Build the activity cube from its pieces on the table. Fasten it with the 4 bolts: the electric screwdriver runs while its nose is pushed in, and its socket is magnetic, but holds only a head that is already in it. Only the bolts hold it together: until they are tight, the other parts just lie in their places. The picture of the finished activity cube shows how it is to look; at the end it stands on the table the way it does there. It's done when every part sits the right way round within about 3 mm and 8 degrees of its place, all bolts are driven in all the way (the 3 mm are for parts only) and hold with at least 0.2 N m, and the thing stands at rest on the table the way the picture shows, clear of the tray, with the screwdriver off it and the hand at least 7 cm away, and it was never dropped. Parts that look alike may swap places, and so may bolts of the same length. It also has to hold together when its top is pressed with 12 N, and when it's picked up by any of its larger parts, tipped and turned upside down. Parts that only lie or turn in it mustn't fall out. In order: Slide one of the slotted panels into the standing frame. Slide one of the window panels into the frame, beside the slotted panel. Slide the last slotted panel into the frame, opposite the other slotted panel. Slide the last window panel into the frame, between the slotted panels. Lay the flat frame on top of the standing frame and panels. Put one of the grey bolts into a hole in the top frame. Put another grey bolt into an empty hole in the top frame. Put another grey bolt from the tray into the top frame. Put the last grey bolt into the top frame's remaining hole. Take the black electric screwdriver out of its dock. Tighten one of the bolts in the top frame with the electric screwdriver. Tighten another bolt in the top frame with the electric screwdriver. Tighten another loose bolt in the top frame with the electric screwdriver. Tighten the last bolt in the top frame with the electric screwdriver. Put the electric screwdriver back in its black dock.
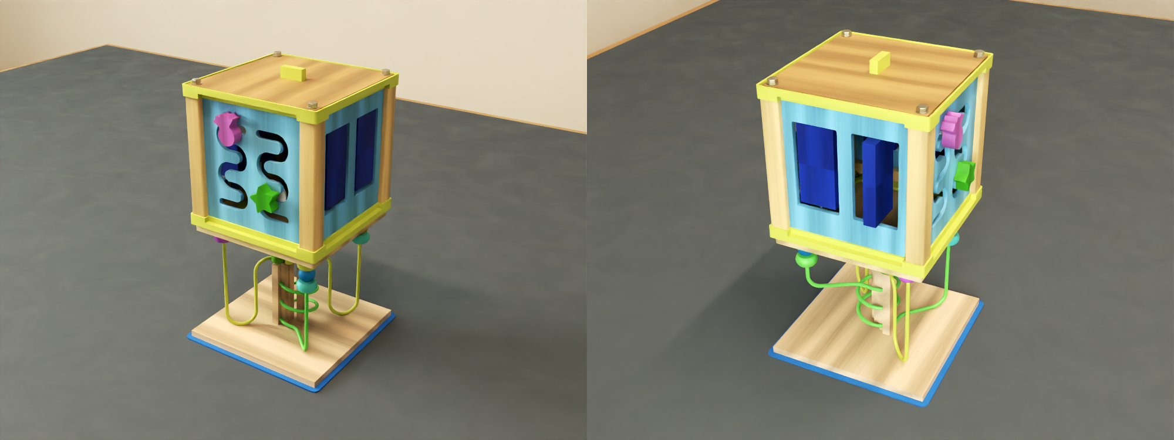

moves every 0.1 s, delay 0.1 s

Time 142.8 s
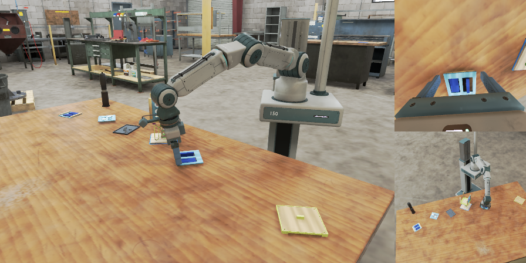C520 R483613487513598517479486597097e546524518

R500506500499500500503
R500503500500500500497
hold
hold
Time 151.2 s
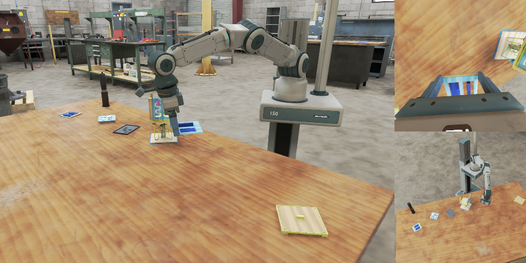C520 R482587486513598517479486597085e548512521

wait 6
B500500501
R502500498 B500500507
R507500493500499500500 B500500516
R513499486500497500500 B500500526
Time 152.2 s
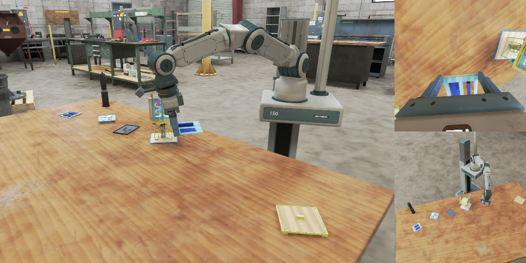C520 R484587485513598517478486597085e550512520

R517499482500496500500 B500500535
R518500482500496500500 B500500542
R518500484500496500500 B500500549
R518500485500496500500 B500500556
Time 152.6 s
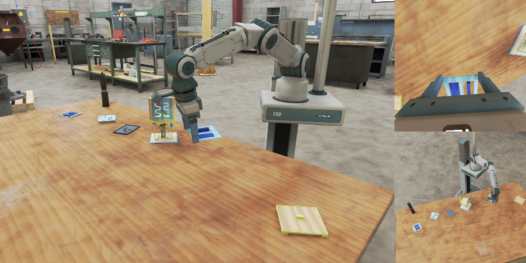C520 R503587466511598519463486592085e564511510

R517500487500496500500 B500500562
R516500489500497500500 B500500568
R515499491500497500500e513499494 B500500573
R515499492500497500500 B500500579
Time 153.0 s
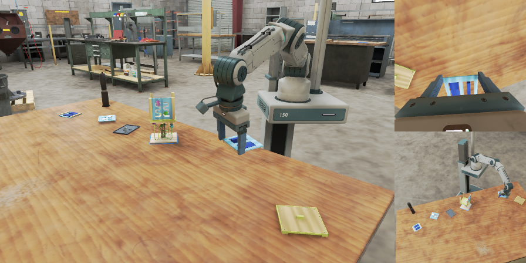C520 R532587447507598521446486583085e580511503

R515500493500497500500 B501500583
R514501495 B501500586
R511500497500498500500 B500500587
R508500499 B500500589
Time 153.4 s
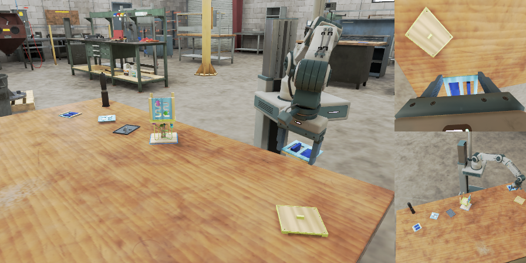C520 R575587430501598522426486566085e607510497

R505499500 B500500589
R503500499 B501500589
B500500588
R499500500 B500500586
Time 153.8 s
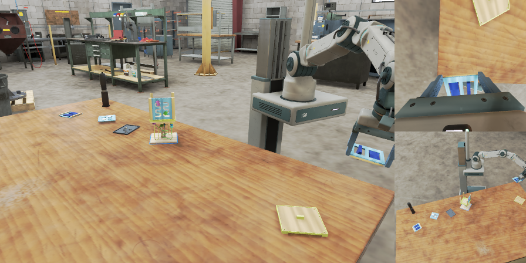C520 R621587426495598521411486544085e634510499

R496499500 B500500583
R493499499499501500500 B501500579
R490500498 B501500574
R488500497500502500500 B500500569
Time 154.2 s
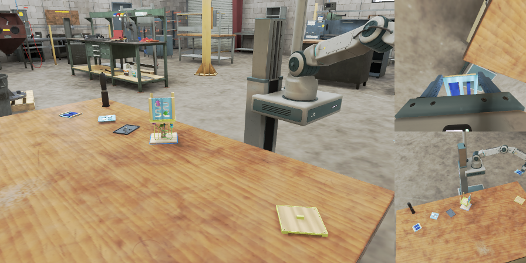C520 R661587432491598519403486522085e657510506

R486500496500503500500 B500500562
R484500495500503500500 B500500556
R482500493500503500500 B501500548
R481500492501503500500 B500500541
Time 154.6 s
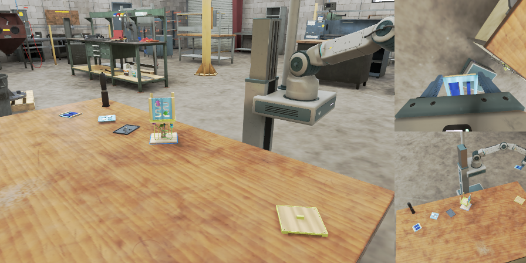C520 R685587441488598517401486508085e671510514

R480500491500504500500 B500500533
R480500491500504499500 B500500525
R479499490500504500500 B500500516
R478500489500504500500 B500500507
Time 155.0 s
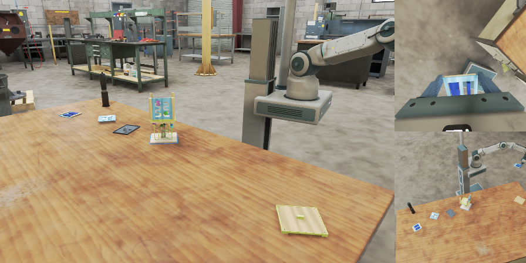C520 R694587445487598517401487503085e675511517

R477500489500504500500 B498500501
R480499491500503500500 B493500498
R486499495500502500500 B486500497
R491499497 B479500496
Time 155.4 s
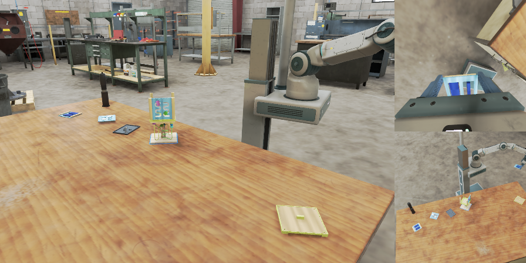C520 R685587442488598518401486507085e669512515

R494499498500501500500 B473500495
R495500498 B467500493
R495499498500501500500 B461500492
R496499499 B455500491
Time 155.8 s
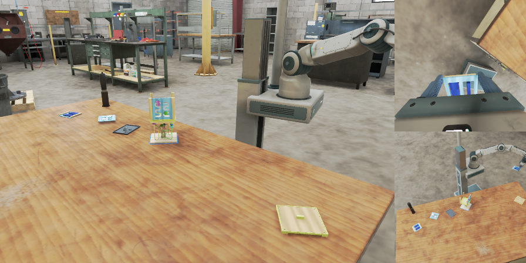C520 R673587445488598518401486509085e660512519

R497499500 B450500491
R498500500 B445500490
B441501490
R498500500500501500500 B437501489
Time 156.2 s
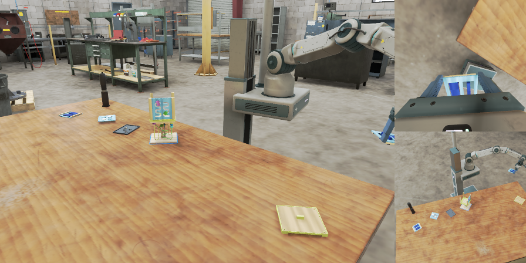C520 R652587454489598518402486512085e641512528

R498499500 B433501490
R500499500 B429501491
B427501490
R500500500 B425501489
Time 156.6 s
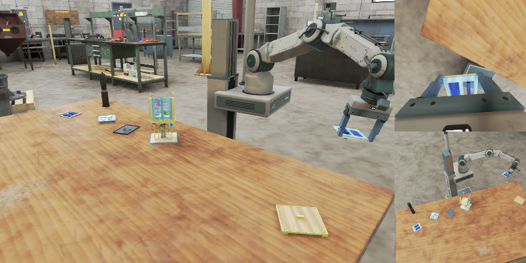C520 R624587467489598518402486515085e615512541

R499500500 B424501489
B422501489
B422501489
R500500500 B422501490
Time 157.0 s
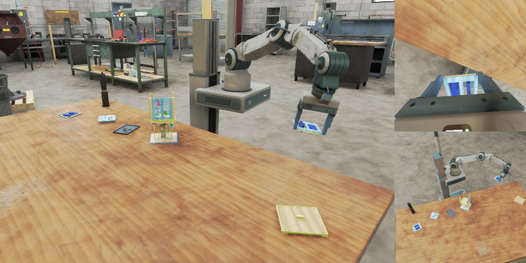C520 R588587485490598519403486519085e579512562

B423501490
R501500500 B424501490
B425501490
B428501490
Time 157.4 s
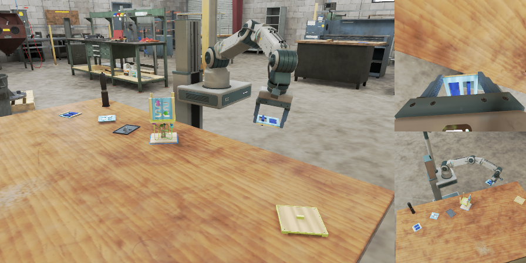C520 R562587500490598519403486522085e558512575

B431501491
R501500500 B434500491
R502500500 B438500492
R502500501500499500500 B442500492
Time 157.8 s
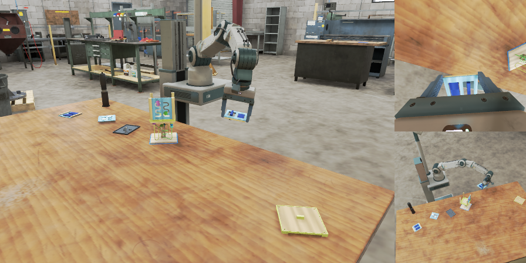C520 R535587517491598519404486524085e533512591

B447501491
B452500492
R501499500 B458500494
R504500501 B463500496
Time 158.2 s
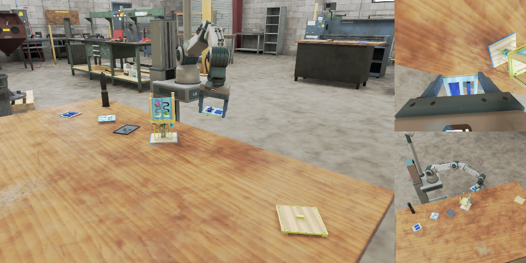C520 R514587530491598519404486526085e514512605

R504500501 B469500495
R502500501 B475500496
R502500500 B482500497
R504500500500499500500 B488500498
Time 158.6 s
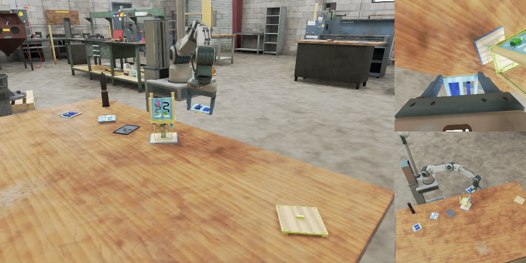C520 R502587540492598520405486527085e502512615

R504500500
R503500501
R503500501
hold
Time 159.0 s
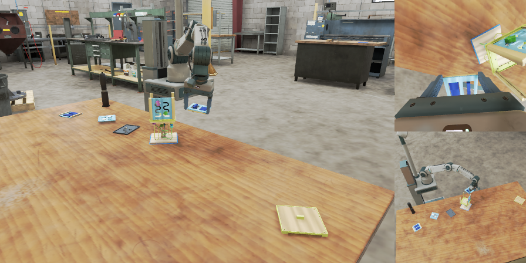C520 R501587541492598519405487526085e501512615

hold
R501500500
hold
R500500500
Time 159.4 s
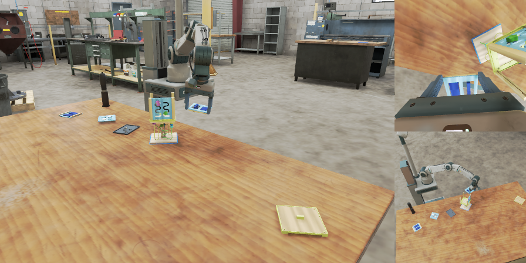C520 R502587541491598519404486526085e501512616

hold
hold
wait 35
B505500499
R499500500 B519500498
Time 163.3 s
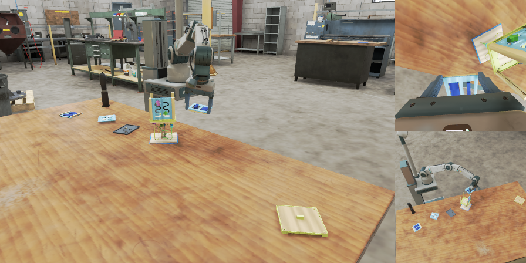C520 R502587541491598519404486526085e502512615

R498500499 B534500496
R498501498 B544500495
R497501499500501500500 B543500494
R497500500500501500500 B532500495
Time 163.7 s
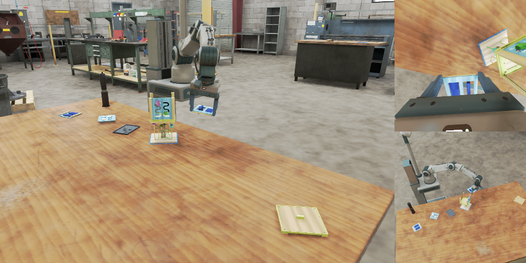C520 R508587533492598520405486527085e509512608

R499499500
R501498501
R503498502
R505500501500499500500
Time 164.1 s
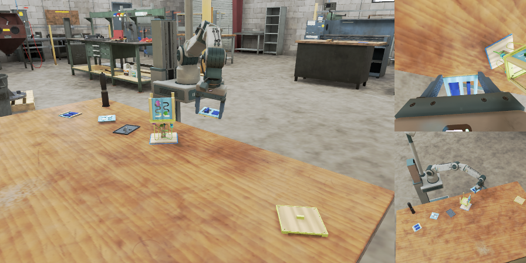C520 R512587527492598520405486529085e514512601

hold
hold
hold
hold
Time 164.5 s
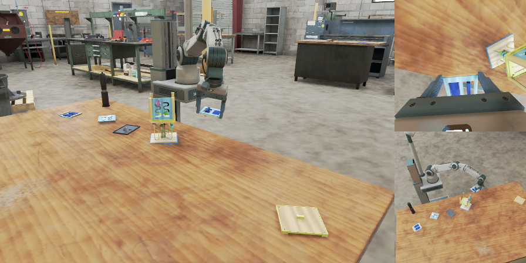C520 R513587527492598520405486528085e514512602

hold
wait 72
R499498501500497498500
R498495502500492496500
R497491505499486493500
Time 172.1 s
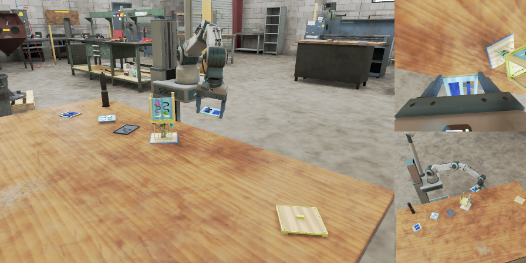C520 R513587527492598520404487526085e514512602

R496487507498480490500
R494482509498473487500
R491478510497468485500
R490478510496465484500
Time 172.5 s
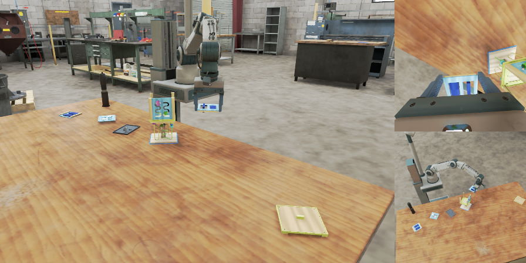C520 R512582530500599517400501499085e510502605

R490478511494465484500
R492478511493465485500
R493477511491465485500
R492477510490465485500
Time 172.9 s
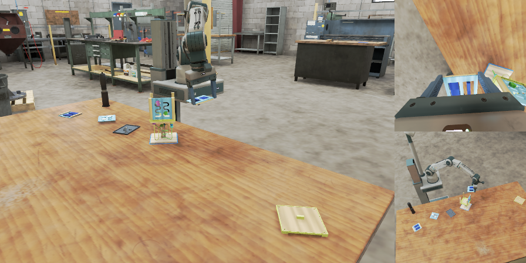C520 R508572535517598512419521446085e497487612

R491476510489465485500
R491478511487466486500
R491481513486466486500
R489486515485467487500
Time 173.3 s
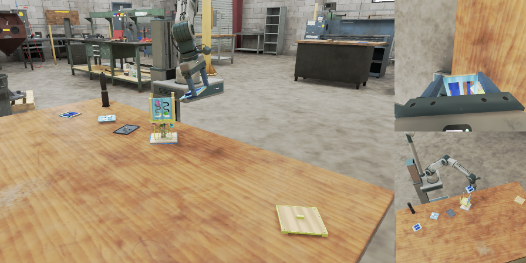C520 R505564538530595508454522414085e489480617

R487490515485469488500
R488495513487475490500
R490499511490480493500
R494502507493487495500
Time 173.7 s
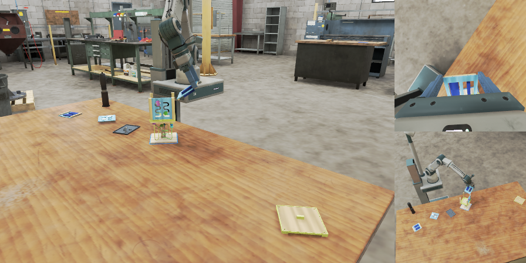C520 R500559544544589505500506400085e477474624

R497503504496493497500
R499502502
hold
hold
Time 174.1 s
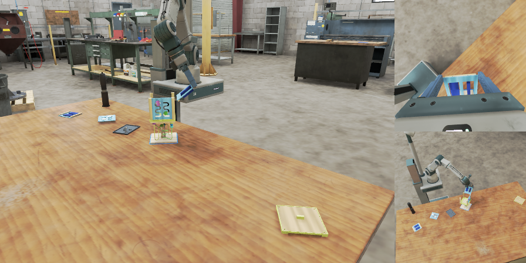C520 R498560546547588505510500400085e475474624

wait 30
R499499500
R497499499
R493498499499500502500
R487493498499500507500
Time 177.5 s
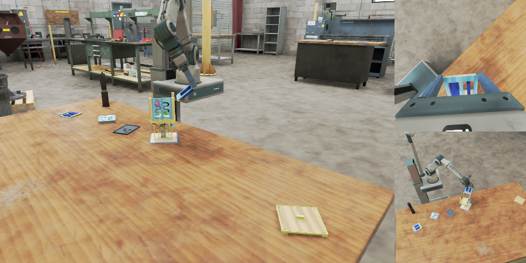C520 R498560546547588505510500400085e475474624

R482487498499500513500
R477484497498500518500
R473484497498500521500
R471487497498500522500
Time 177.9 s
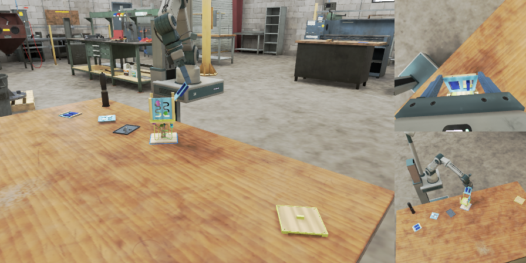C520 R491556545533594503510500400085e478472627

R472490496498500521500
R478494498499500517500
R484494499499500512500
R492490499
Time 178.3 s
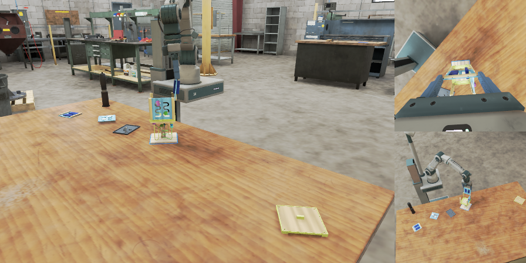C520 R480552544506600501510500400085e484470628

R497486499
R492487499500500497500
R483492499501500493500
R471497498501500488500
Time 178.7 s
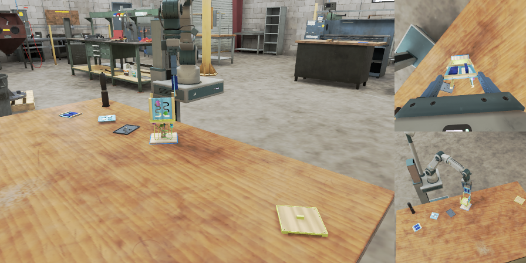C520 R478547543502600500510500400084e484469629

R465500497501500485500
R461502497501500484500
R460503497502499484500
R460503498502500484500
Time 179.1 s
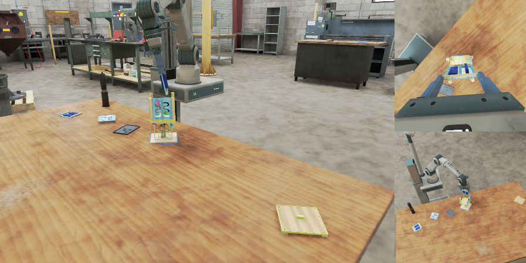C520 R464546542520598502510500400084e472473626

R460502498501500485500
R464502499501500486500
R471503499501500488500
R482504499
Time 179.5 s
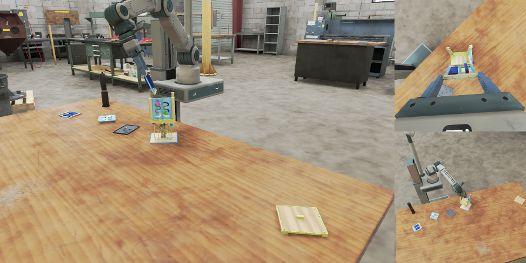C520 R448547541541591504510500401084e457484620

R492503499500500497500
R499502500
hold
hold
